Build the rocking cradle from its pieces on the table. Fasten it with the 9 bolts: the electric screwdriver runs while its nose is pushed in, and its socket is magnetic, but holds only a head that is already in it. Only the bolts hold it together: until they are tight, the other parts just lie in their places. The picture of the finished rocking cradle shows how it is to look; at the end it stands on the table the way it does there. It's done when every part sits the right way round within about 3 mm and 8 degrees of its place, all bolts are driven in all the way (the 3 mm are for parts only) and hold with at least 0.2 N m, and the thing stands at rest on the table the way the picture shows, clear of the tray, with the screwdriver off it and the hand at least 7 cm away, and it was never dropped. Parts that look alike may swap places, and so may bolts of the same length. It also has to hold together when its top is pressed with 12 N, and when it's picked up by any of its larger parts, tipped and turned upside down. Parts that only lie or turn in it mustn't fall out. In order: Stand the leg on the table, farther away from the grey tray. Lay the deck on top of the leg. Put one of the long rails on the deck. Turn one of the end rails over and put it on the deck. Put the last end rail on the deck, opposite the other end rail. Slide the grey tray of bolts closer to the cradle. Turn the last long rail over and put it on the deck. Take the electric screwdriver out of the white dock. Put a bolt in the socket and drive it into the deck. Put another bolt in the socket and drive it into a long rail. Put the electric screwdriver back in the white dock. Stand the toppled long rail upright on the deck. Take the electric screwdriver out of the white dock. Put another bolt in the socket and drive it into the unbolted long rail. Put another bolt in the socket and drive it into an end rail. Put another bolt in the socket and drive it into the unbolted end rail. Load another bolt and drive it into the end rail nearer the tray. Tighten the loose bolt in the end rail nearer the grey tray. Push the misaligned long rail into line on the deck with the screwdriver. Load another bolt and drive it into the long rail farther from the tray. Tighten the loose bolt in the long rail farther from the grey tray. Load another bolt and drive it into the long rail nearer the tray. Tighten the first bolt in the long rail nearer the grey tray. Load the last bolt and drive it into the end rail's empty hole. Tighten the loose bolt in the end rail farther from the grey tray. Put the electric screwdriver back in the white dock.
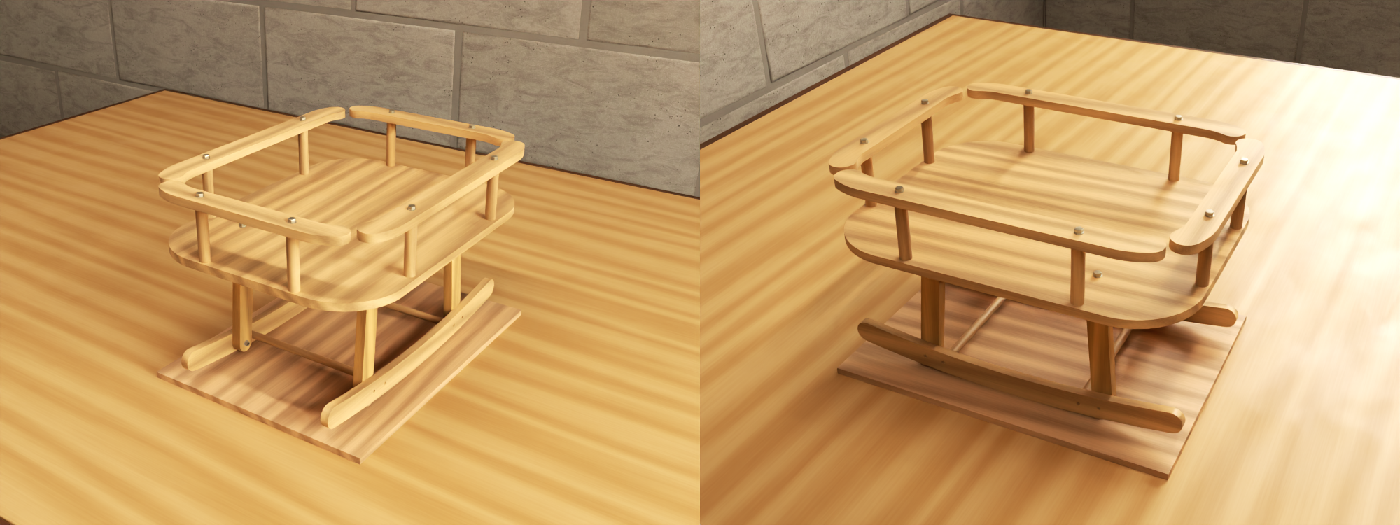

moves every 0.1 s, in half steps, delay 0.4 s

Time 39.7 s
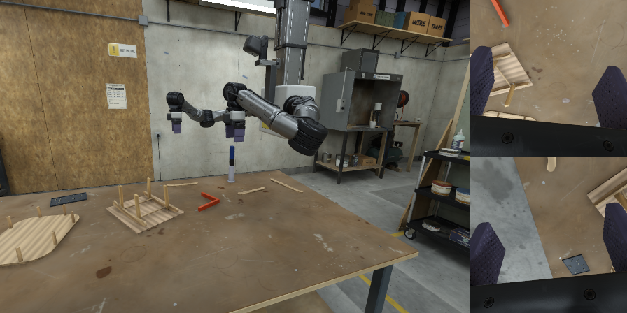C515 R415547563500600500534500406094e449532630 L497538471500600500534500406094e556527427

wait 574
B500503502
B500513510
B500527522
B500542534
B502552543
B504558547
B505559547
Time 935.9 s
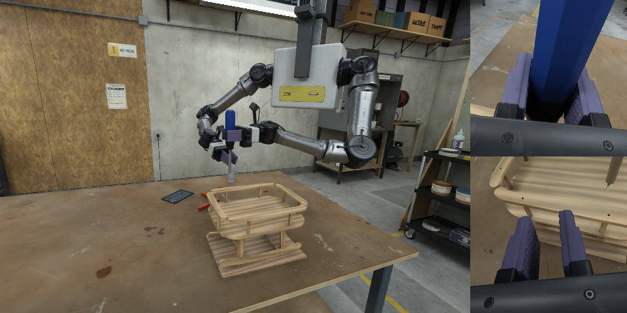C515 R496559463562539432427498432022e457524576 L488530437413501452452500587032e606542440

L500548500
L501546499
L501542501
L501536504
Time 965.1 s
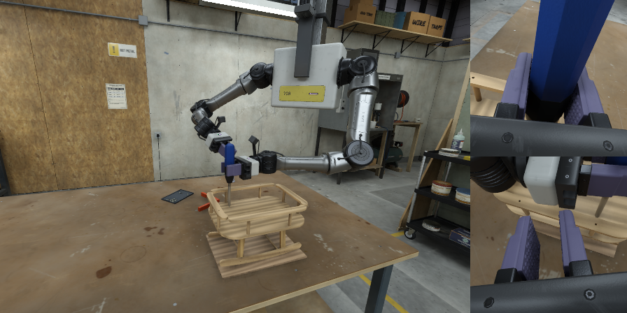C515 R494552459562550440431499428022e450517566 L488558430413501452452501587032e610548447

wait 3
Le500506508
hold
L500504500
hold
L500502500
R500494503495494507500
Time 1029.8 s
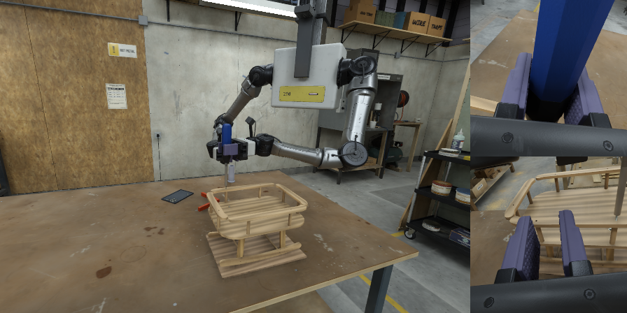C515 R498559475553500415415500447022e480539593 L485542439412500452452501588032e606549451

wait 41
L501502499
L501506499
L500508500
L499504501
hold
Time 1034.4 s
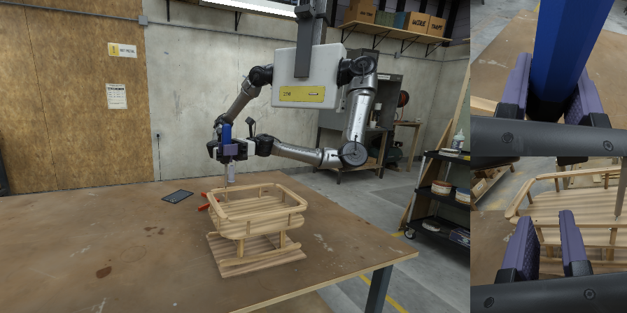C515 R498559475553500415415500447022e480539593 L485542439412500452452501588032e606549451

L500502500
hold
hold
hold
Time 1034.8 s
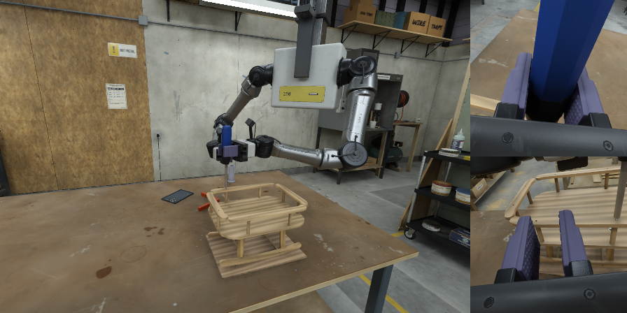C515 R498559475553500415415500447022e480539593 L485543439412500452452501588032e606549451

hold
hold
hold
hold
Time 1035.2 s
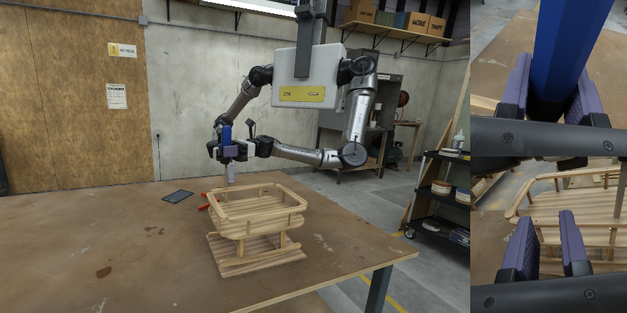C515 R498559475553500415415500447022e480539593 L485543439412500452452501588032e606549451

hold
hold
hold
hold
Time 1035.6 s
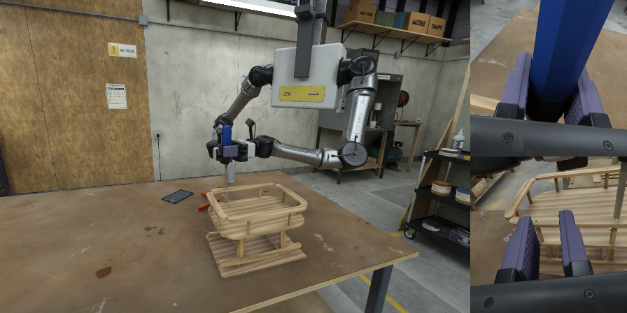C515 R498559475553500415415500447022e480539593 L485543439412500452452501588032e606549451

hold
hold
hold
hold
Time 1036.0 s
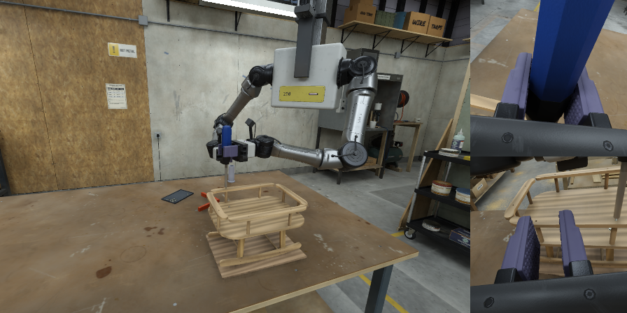C515 R498559475553500415415500447022e480539593 L485543439412500452452501588032e606549451

hold
hold
hold
hold
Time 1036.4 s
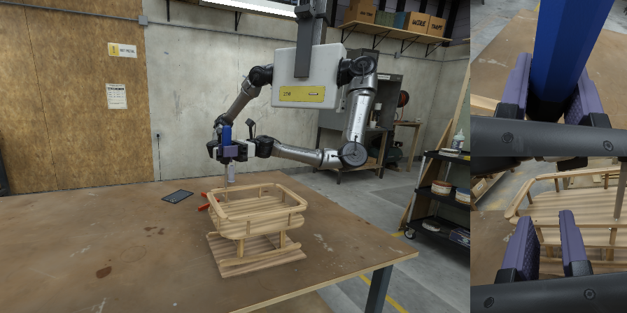C515 R498559475553500415415500447022e480539593 L485543439412500452452501588032e606549451

hold
hold
hold
hold
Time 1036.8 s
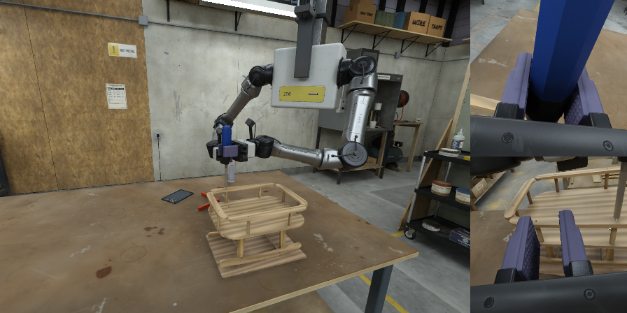C515 R498559475553500415415500447022e480539593 L485543439412500452452501588032e606549451

hold
hold
hold
hold
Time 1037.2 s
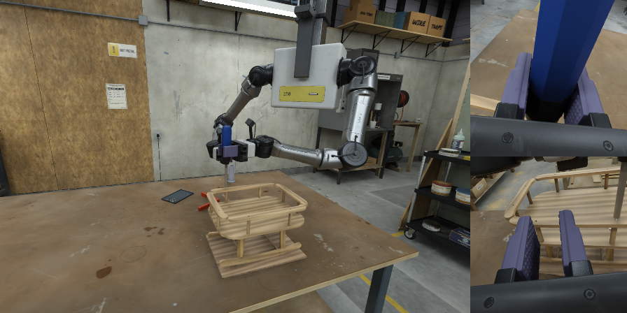C515 R498559475553500415415500447022e480539593 L485543439412500452452501588032e606549451

hold
hold
hold
hold
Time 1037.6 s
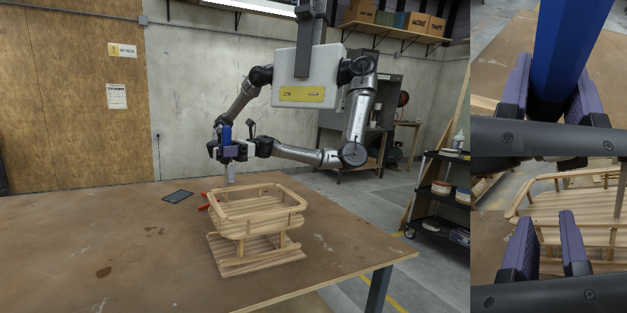C515 R498559475553500415415500447022e480539593 L485543439412500452452501588032e606549451

hold
hold
hold
hold
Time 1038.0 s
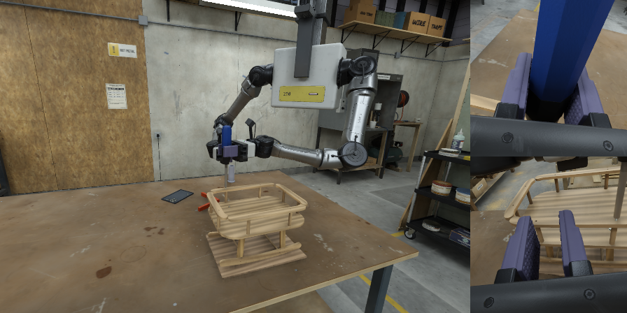C515 R498559475553500415415500447022e480539593 L485543439412500452452501588032e606549451

hold
hold
hold
hold
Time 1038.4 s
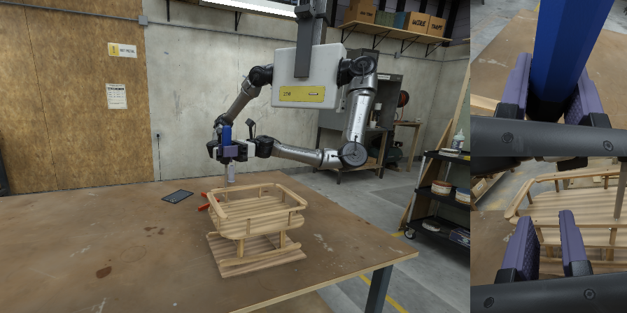C515 R498559475553500415415500447022e480539593 L485543439412500452452501588032e606549451

hold
L501502501
L503506503
L504506502
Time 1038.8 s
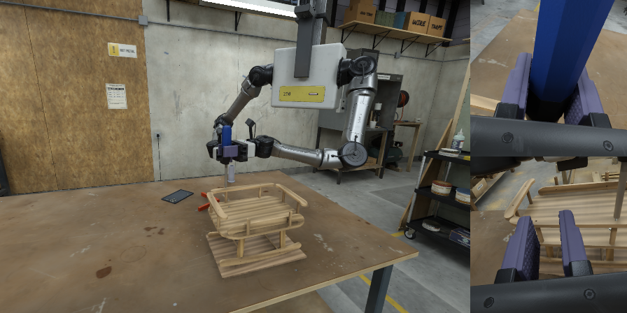C515 R498559475553500415415500447022e480539593 L485543439412500452452501588032e606549451

hold
L501504501
L501506501
L500506503
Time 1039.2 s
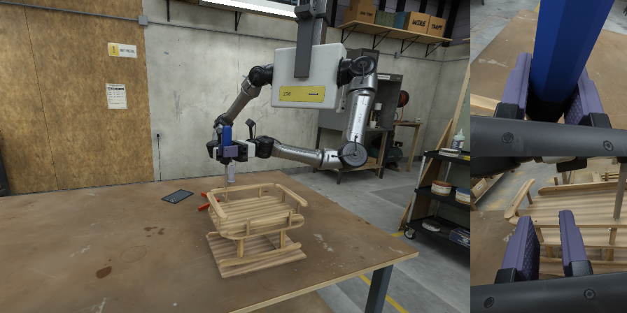C515 R497559475553500415415500447022e480539593 L485544439412500452452501588032e607550452

hold
L499506501
L500506500
hold
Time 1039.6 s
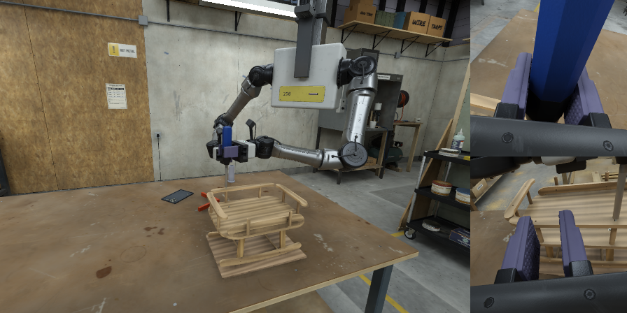C515 R497559475553500415415500447022e480539593 L485544439412500452452501588032e607550452

L501504499
L503504500
L503506500
L504506502
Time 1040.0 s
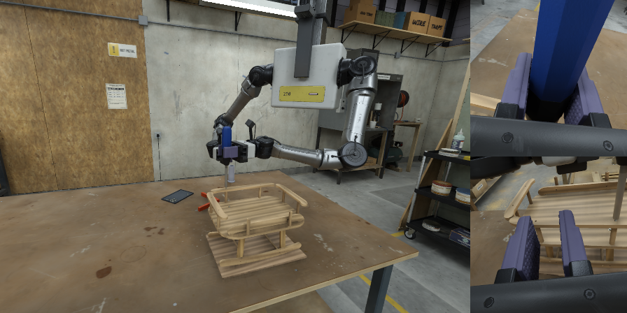C515 R498559475553500415415500447022e480539593 L485544439412500452452501588032e607550452

L501504501
hold
L499506501
hold
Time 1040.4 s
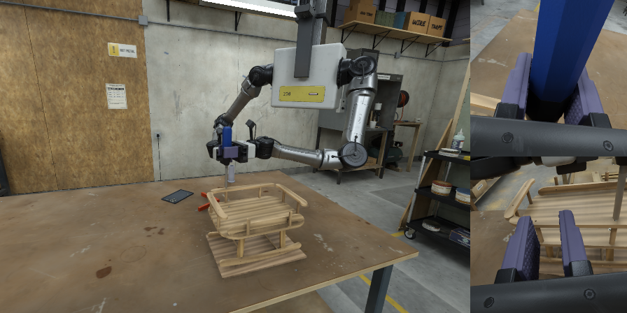C515 R497559475553500415415500447022e480539593 L485544439412500452452500588032e607550452

L500506500
hold
hold
L503504500
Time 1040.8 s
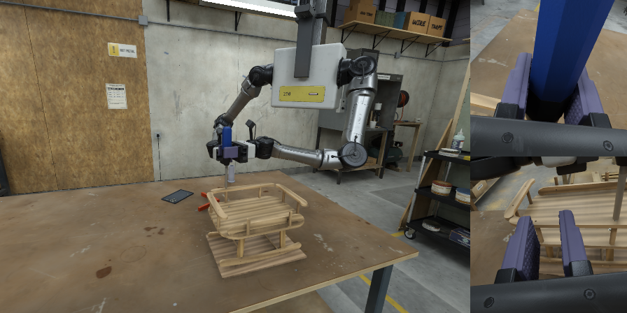C515 R498559475553500415415500447022e480539593 L485544439412500452452501588032e607550452

hold
L501506501
hold
hold
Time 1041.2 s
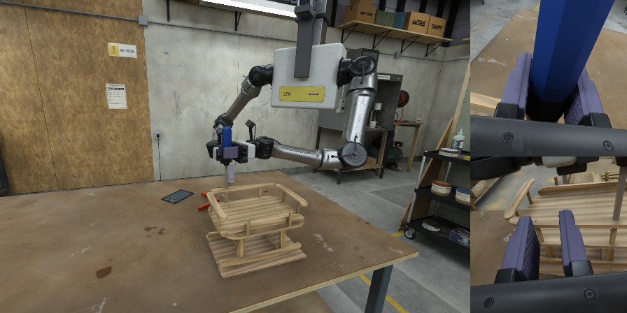C515 R498559475553500415415500447022e480539593 L485544439412500452452501588032e607550452

hold
hold
hold
L501502499
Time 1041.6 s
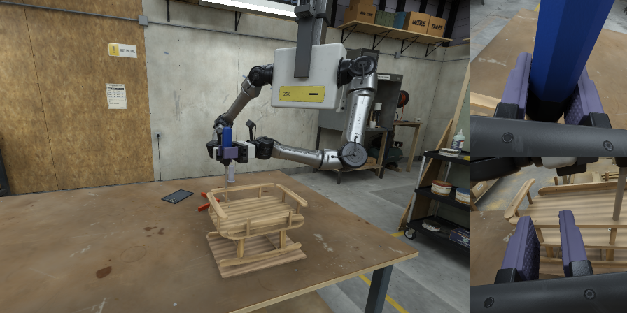C515 R497559475553500415415500447022e480539593 L485545439412500452452501588032e607550452

L501498499
L500498500
hold
hold
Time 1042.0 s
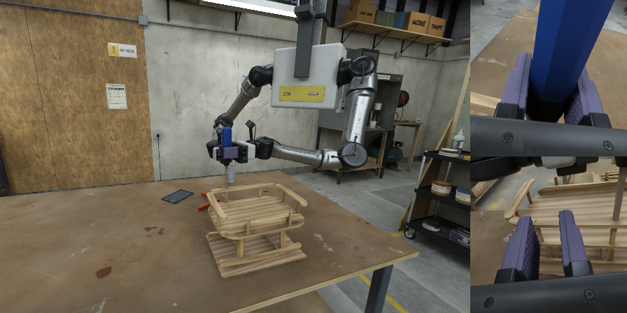C515 R497559475553500415415500447022e480539593 L485545439412500452452501588032e607550452

hold
hold
hold
hold
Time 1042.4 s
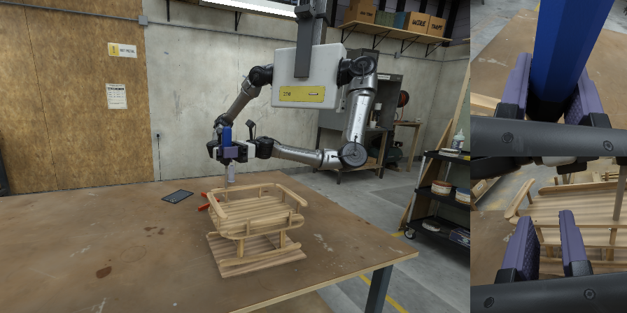C515 R498559475553500415415500447022e480539593 L485544439412500452452501588032e607550452

hold
hold
hold
hold
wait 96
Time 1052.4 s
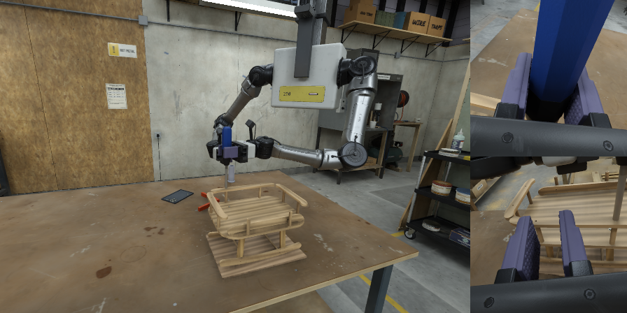C515 R498559475553500415415500447022e480539593 L485544439412500452452501588032e607550452

hold
hold
hold
hold
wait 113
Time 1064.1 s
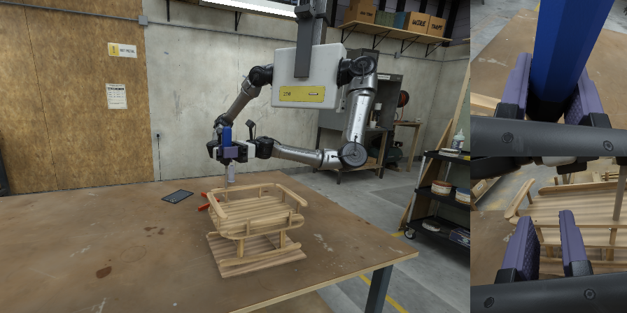C515 R498559475553500415415500447022e480539593 L485544439412500452452501588032e607550452

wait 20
L501482499500498500500
L501446499500492500500
L500428497500490500500
L497456497
L499488499500498500500
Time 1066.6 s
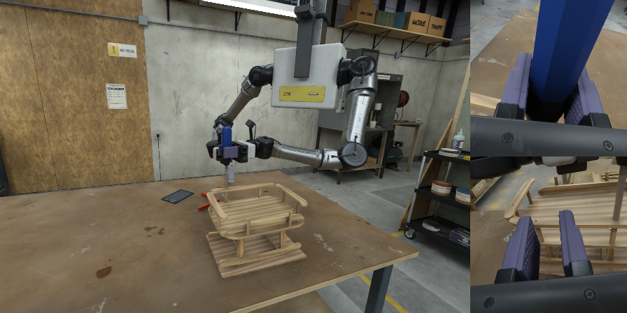C515 R498559475553500415415500447022e480539593 L485544439412500452452501588032e607550452

hold
hold
hold
hold
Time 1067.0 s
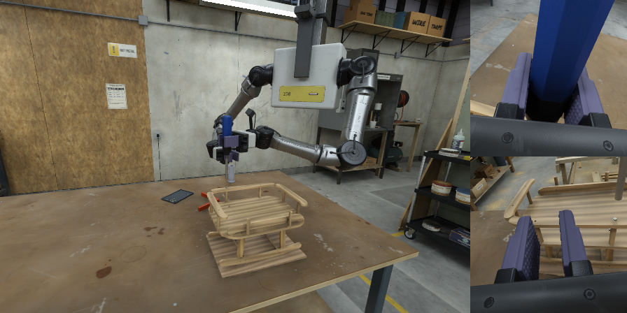C515 R497559475553500415415500447022e480539593 L485534439415501447447501585032e604548450

hold
hold
hold
hold
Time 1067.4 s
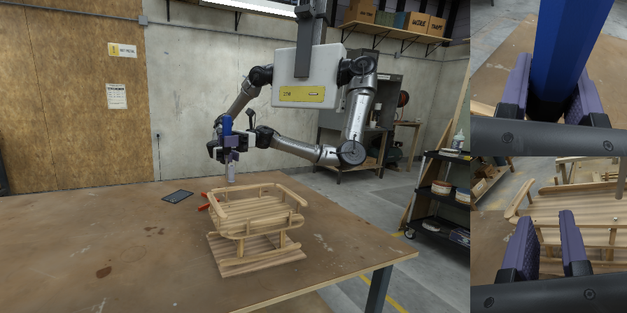C515 R498559475553500415415500447022e480539593 L485534439415501447447501585032e604548450

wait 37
B499499497
B497497490
B495494478
B493490466
B490486455
B488483446
B487479438
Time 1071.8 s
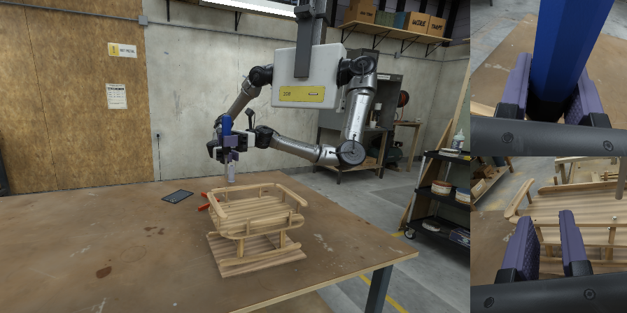C515 R497559477552500414414500448022e480539595 L484534441415501448448501585032e603548450

B486476431
L499498501 B486474426
B487472423
B489471422
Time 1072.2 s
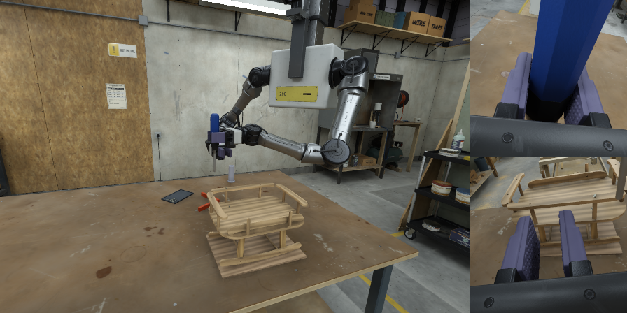C515 R489559491542500409409500458022e486538614 L473534457410500457457501590032e590548455

B491470422
B493471424
B495472428
B496475433
